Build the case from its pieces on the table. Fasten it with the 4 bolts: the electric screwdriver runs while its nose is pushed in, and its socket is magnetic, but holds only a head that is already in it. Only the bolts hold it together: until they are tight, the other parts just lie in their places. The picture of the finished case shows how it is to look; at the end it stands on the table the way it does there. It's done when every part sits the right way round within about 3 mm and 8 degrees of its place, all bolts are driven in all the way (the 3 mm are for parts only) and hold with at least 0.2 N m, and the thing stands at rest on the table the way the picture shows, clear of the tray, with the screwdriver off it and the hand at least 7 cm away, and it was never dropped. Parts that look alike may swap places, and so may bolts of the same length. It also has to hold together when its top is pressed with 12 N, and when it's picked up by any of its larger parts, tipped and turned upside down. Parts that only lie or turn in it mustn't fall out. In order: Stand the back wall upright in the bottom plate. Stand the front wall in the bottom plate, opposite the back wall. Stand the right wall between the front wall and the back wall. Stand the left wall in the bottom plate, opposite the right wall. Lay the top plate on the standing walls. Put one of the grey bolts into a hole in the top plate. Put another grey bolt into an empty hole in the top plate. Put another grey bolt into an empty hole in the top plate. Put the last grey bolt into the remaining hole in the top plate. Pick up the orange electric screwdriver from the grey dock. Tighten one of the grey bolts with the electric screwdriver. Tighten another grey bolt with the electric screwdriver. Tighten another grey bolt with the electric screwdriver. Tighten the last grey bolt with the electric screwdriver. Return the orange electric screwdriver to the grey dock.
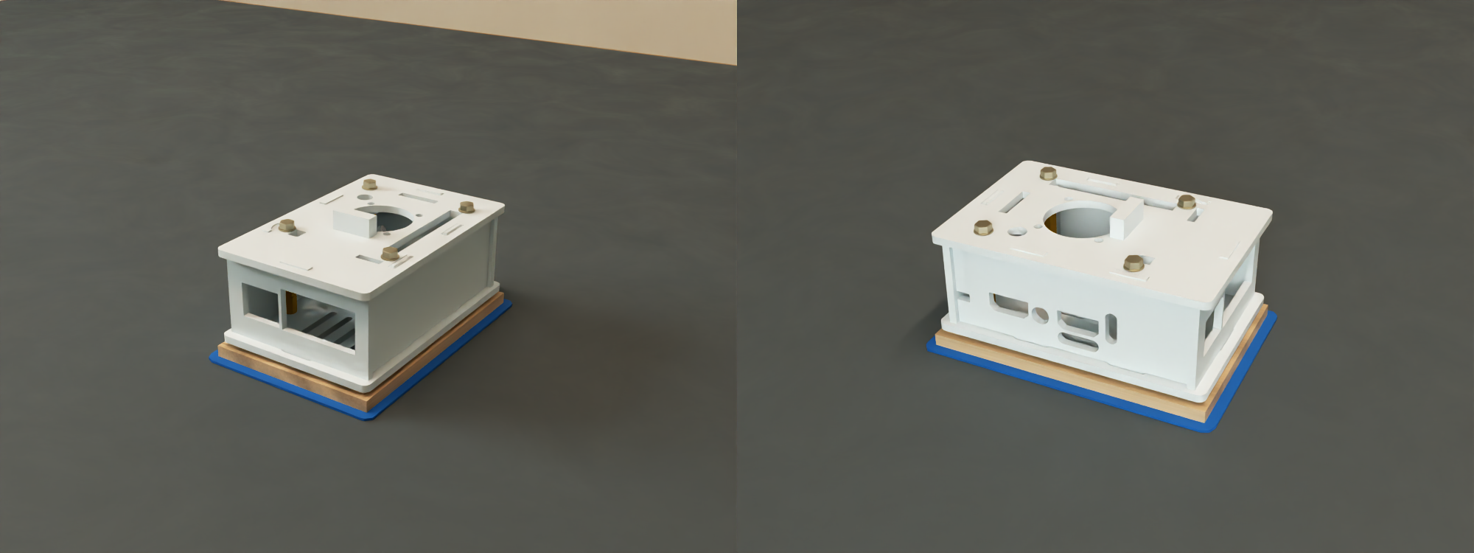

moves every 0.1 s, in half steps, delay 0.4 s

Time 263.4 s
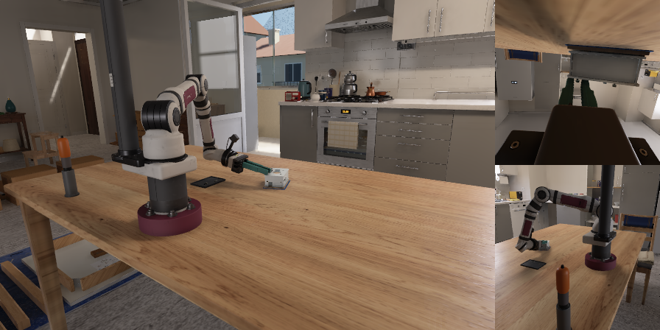C515 R516579534586521452549500587011

hold
hold
hold
hold
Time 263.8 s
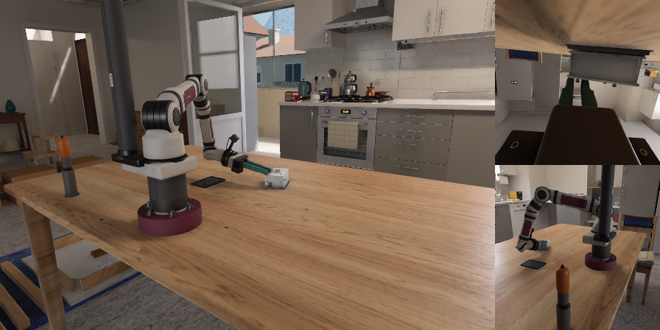C515 R516579534586521452549500587011

hold
hold
hold
hold
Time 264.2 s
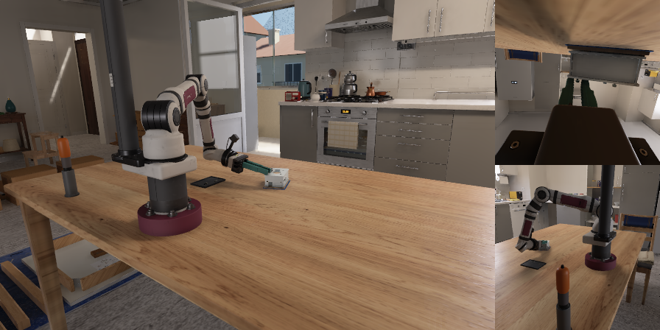C515 R516579534586521452549500587011

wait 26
R496492502
R491482504
R483474509500500504500
R478474510498500508500
R475480511495500516500
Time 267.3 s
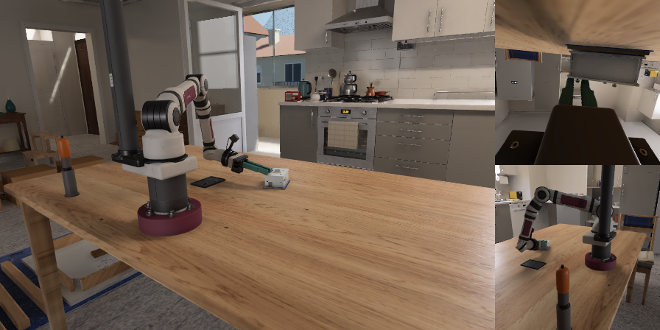C515 R516579534586521452549500587011

R473490510490498524506
R470498512486494540500
R463500516483492553518
R463500516486492552500
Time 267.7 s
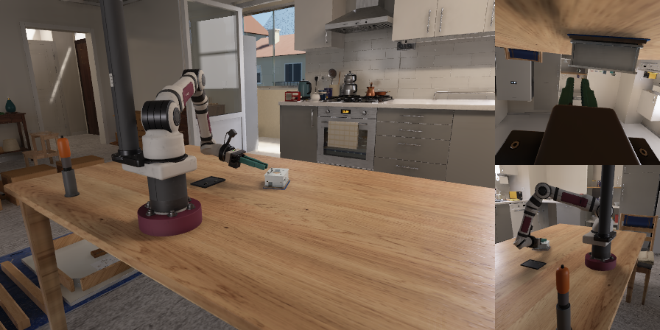C515 R513574536585523453548502588011

R467500513491490543507
R476502509495492532500
R482502508497494526512
R478502510496490530500
